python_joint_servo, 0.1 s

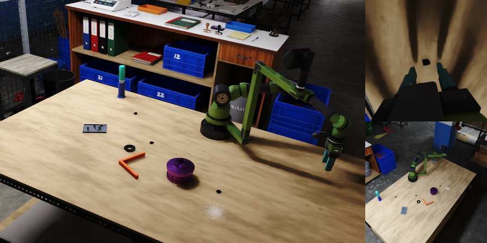R joints 23 -70 121 61 30 90 -71, -368 422 31, 0 -1 -100, 49 87 -1, 53. Camera 853 1462 948, -36 -80 -47, -93 36 10
arm.servo_j([0.406, -1.214, 2.111, 1.057, 0.515, 1.573, -1.246])
arm.gripper.move(0.053)

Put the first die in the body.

arm.servo_j([0.405, -1.224, 2.116, 1.072, 0.532, 1.550, -1.248])
arm.gripper.move(0.051)
